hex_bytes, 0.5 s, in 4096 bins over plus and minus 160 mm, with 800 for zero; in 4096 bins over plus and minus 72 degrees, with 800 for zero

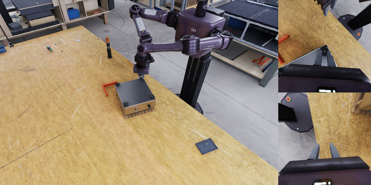R 63 904 1206, 0 100 1, -80 1 -60, 34. L 21 832 1018, 4 96 27, 98 1 -19, 15. Base. Camera 1748, 0 70 71, 100 0 0

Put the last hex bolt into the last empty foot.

800800800800800800AFF8B47E46578707CA60DDC2800800800
